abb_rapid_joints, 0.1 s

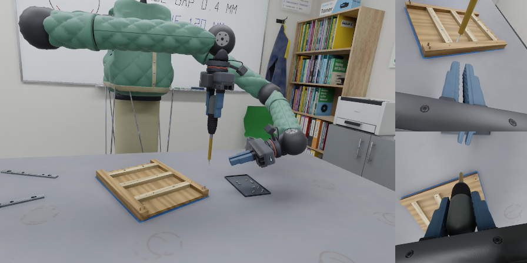R joints 81 14 -86 89 -100 91 -30, 775 142 251, 0 -1 -100, 97 26 0, 31. L joints 48 47 -63 79 135 -72 92, 781 225 93, -22 -91 -35, -97 19 13, 7. Torso joints 755. Camera 1452 -151 362, -91 33 -23, 32 94 7
T_ROB_R: MoveAbsJ [80.8,13.8,-86.3,89.3,-99.6,91.1,-29.8], vmax, fine, tool0;
T_ROB_R: g_MoveTo 30.6;
T_ROB_L: MoveAbsJ [47.6,46.5,-63.5,79.1,134.8,-72.2,91.8], vmax, fine, tool0;
T_ROB_L: g_MoveTo 7.2;
Set_torso [755.3];

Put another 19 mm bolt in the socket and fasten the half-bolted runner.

T_ROB_R: MoveAbsJ [80.4,17.8,-86.5,90.7,-99.8,90.5,-32.3], vmax, fine, tool0;
T_ROB_R: g_MoveTo 0.2;
T_ROB_L: MoveAbsJ [53.5,47.3,-69.4,80.3,125.6,-73.3,103.0], vmax, fine, tool0;
T_ROB_L: g_MoveTo 8.6;
